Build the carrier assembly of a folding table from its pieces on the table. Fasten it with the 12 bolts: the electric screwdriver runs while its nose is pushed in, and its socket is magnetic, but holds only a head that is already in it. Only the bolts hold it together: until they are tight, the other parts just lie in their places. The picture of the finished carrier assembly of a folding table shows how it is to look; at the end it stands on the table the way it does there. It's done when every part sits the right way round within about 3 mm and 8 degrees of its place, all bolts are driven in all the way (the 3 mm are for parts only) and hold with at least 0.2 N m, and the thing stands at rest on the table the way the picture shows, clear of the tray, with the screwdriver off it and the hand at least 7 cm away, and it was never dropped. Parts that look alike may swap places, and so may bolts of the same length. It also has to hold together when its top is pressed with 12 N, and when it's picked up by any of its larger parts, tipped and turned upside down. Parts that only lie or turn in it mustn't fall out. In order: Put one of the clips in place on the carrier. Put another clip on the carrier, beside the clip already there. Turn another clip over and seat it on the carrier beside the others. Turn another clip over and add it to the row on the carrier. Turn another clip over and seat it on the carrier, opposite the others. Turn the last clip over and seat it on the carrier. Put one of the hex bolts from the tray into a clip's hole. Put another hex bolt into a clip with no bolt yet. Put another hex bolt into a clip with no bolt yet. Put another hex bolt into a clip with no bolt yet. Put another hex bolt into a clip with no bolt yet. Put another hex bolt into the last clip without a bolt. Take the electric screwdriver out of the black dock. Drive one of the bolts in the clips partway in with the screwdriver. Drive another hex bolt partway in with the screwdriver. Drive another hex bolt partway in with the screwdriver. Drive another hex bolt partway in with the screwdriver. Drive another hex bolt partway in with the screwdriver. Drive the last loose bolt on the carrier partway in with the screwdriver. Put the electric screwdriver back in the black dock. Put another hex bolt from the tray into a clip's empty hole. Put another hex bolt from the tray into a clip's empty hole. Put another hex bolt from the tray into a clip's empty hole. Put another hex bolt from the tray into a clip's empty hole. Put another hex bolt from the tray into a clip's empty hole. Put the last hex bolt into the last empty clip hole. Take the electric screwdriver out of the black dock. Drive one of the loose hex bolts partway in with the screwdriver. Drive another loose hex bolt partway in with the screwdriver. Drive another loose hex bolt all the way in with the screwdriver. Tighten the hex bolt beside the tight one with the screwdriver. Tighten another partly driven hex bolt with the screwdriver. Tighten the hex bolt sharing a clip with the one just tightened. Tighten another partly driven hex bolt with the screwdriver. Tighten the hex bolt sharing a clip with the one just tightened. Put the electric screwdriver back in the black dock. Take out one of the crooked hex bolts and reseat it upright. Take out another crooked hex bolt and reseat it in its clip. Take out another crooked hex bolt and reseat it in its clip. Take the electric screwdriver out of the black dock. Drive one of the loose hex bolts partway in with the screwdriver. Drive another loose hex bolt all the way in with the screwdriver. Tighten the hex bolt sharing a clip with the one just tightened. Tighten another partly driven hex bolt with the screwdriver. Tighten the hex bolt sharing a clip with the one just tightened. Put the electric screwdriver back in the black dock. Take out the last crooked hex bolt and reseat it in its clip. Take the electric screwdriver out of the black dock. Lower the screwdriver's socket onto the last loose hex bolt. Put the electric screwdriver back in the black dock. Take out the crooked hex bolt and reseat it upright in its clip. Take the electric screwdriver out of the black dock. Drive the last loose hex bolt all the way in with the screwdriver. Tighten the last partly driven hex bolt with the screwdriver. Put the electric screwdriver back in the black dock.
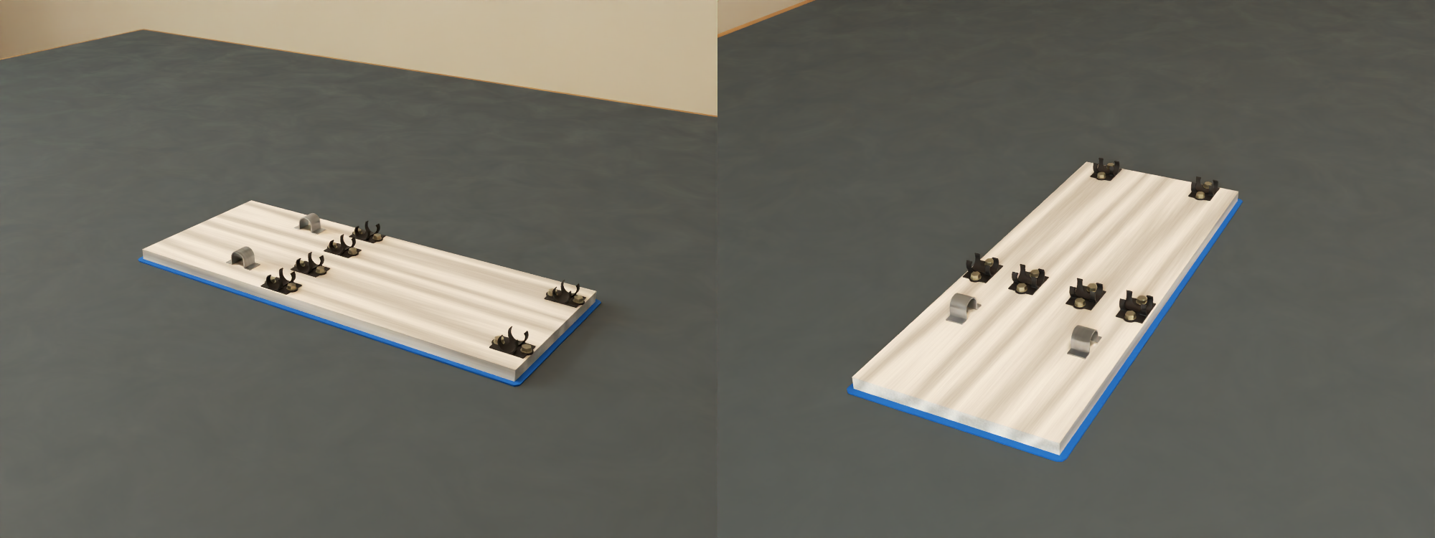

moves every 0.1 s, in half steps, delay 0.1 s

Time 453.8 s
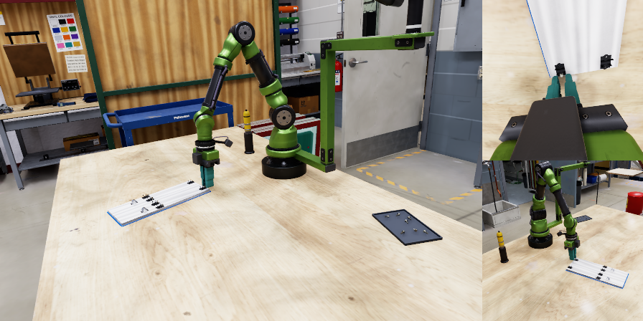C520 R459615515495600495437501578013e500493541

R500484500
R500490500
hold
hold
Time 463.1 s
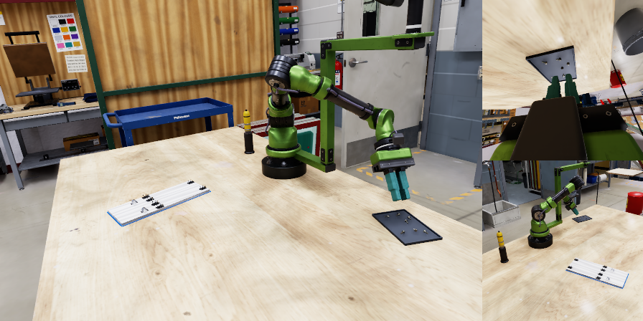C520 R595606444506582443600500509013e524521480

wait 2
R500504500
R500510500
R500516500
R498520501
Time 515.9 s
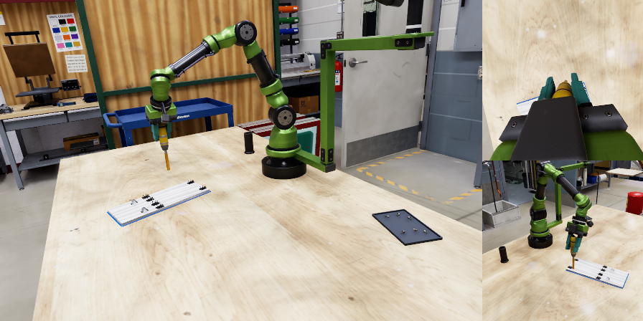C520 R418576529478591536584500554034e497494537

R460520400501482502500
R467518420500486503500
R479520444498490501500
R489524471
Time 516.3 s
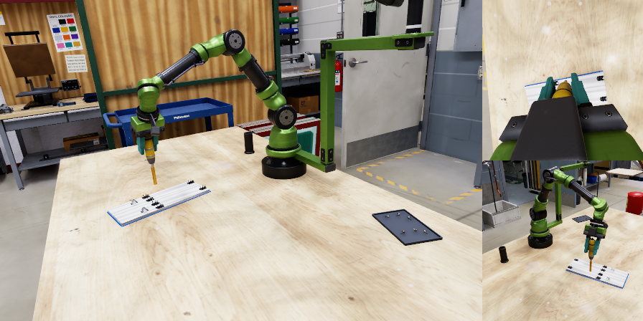C520 R411580512473590533578500562034e488500531

R496528488500496500500
R498524497
R500514500
R501506502
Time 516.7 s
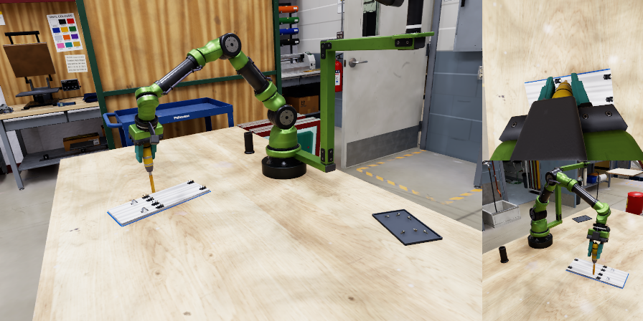C520 R411585510473590533577500564034e486502530

hold
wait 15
R500496500
R499492498
R499482498
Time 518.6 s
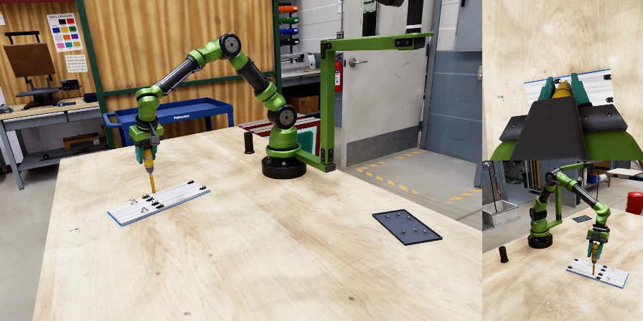C520 R411585510473590533577500564034e486502530

R502468499
R502462499
R499470498
R500482500
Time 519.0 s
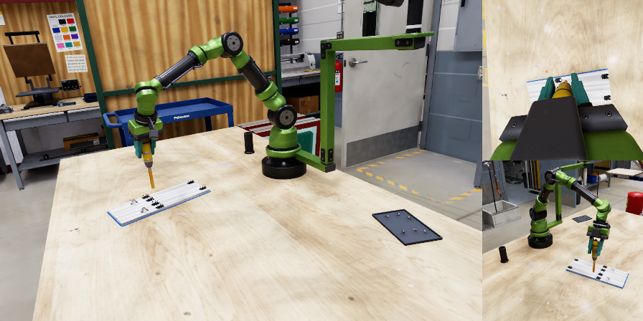C520 R411579510473591533577500564034e488500530

hold
hold
hold
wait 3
R500500500e503500493
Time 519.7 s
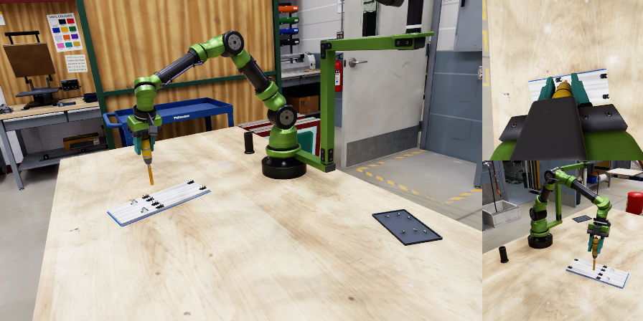C520 R411578510473590533577500564034e489500530

R503500500e509500481
Re512498476
R500496500500500500500e512498476
hold
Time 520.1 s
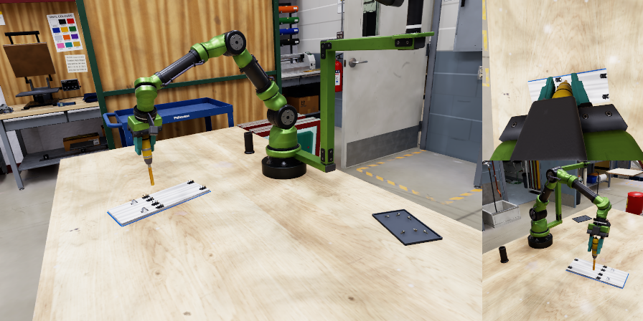C520 R411578510473591533577500564034e491500526

hold
R500498500
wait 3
R500500500
R500502500
R500506500
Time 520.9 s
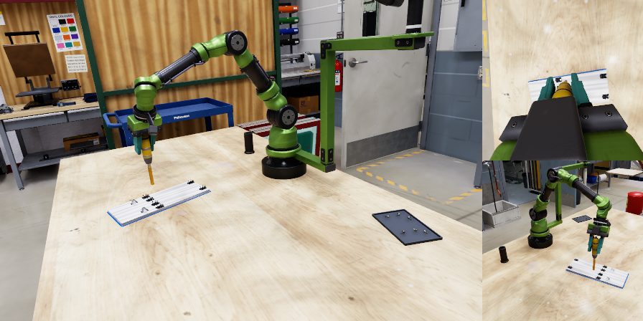C520 R411578510473590533577500564034e491500526

R500508500
R500512500
R500516500
R502522499
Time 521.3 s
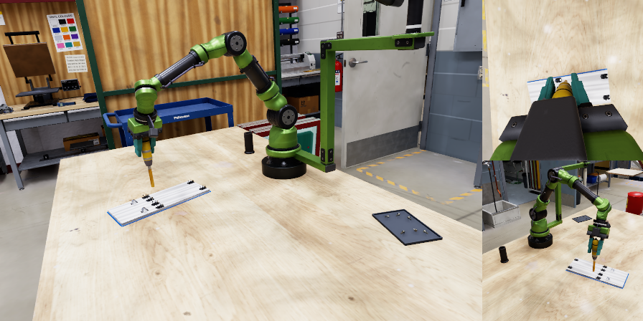C520 R411581510473590533577500564034e490500525

R502524499
R500522500
R500514500
hold
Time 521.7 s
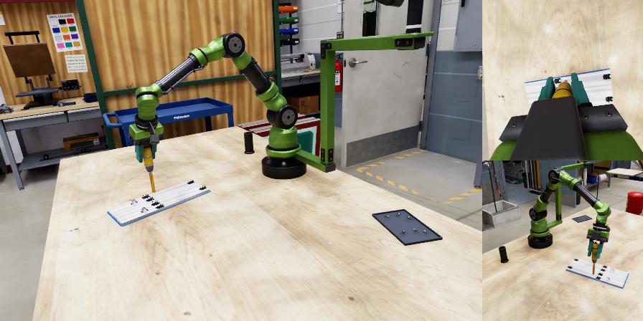C520 R411585510473590533577500564034e489501525

R500500500
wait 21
R500502500
R500504500
R500506500
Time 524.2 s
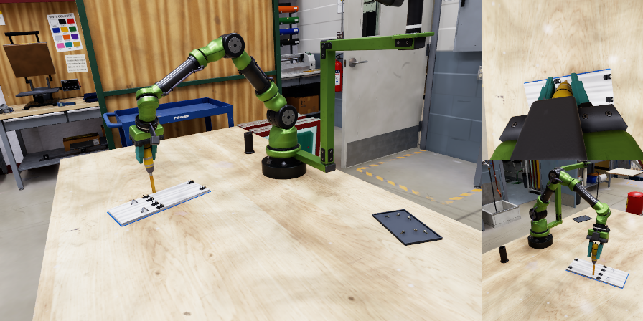C520 R411586510473590533577500564034e489502524

R500506500
R500504500
R500502500
R500502500
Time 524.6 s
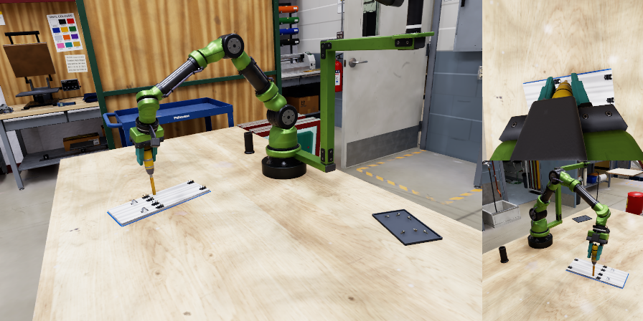C520 R411587510473590533577500564034e489502524

hold
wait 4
Re509500481
hold
hold
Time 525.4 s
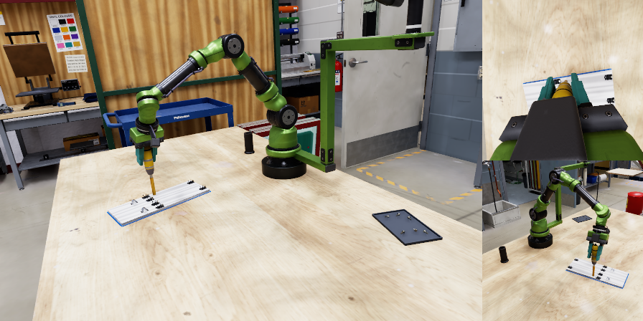C520 R411587510473591533577500564034e490502522

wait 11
R500498500
hold
hold
R500496500
R500492500
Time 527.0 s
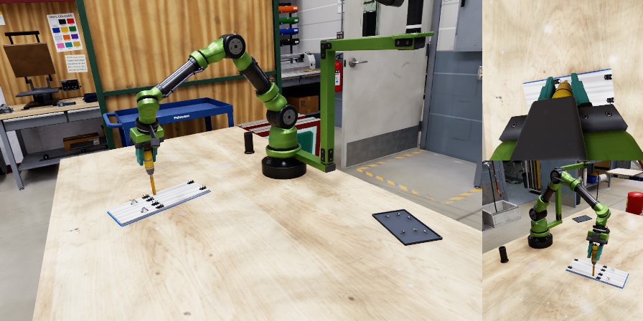C520 R411587510473590533577500564034e490502522

R500492500
R500492500
R500492500
R500492500
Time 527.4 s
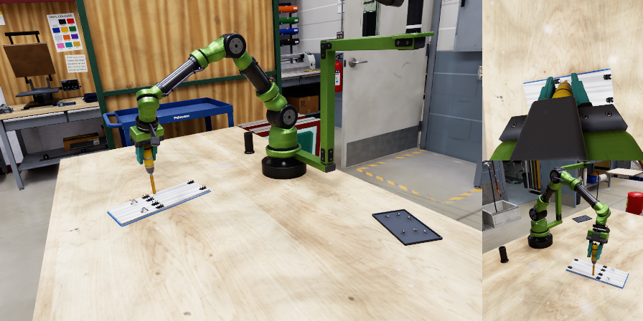C520 R411586510473590533577500564034e490501522

R500492500
R500492500
R500494500
R500494500
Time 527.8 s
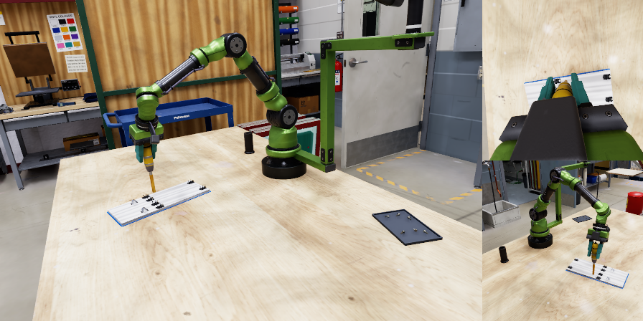C520 R411584510473590533577500564034e491501522

R500492500
R500490500
R499492498
R499494496
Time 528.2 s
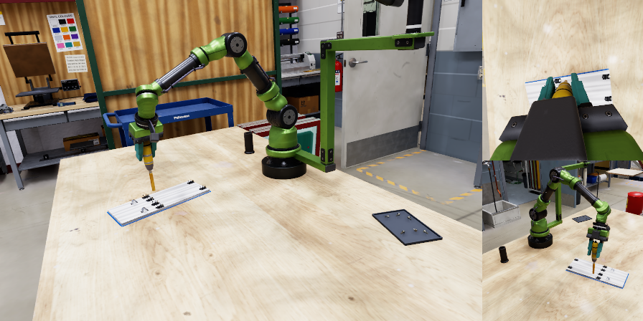C520 R411583510473590533577500564034e491501523

R499498496
R499500496
hold
R500500497
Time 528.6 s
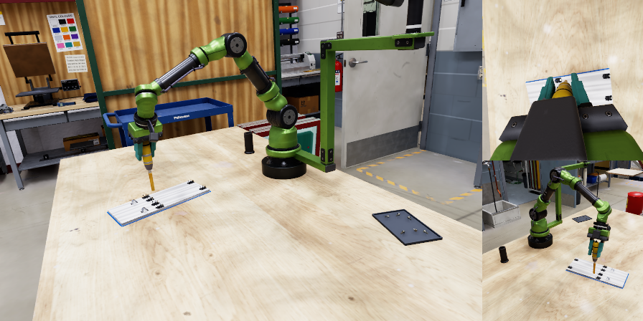C520 R411583509473590533577500564034e491501522

hold
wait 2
Re513502471
hold
hold
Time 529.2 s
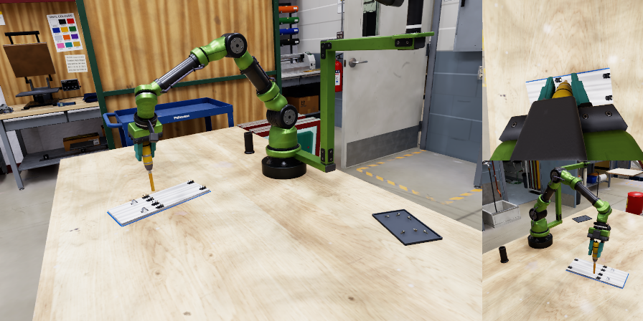C520 R411583509473590533577500564034e493502518

hold
hold
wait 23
R497500500
R494500499
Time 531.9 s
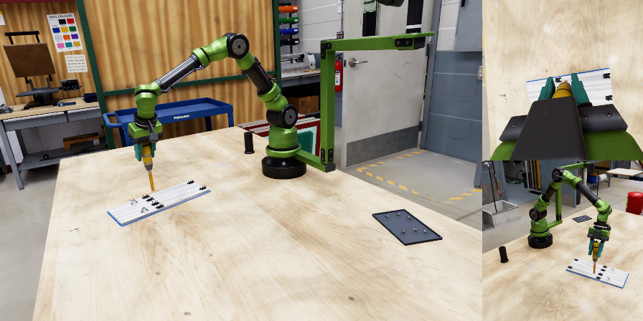C520 R410583509473590533577500564034e492502518

R493500497
R496500498
R496502498
R496502498
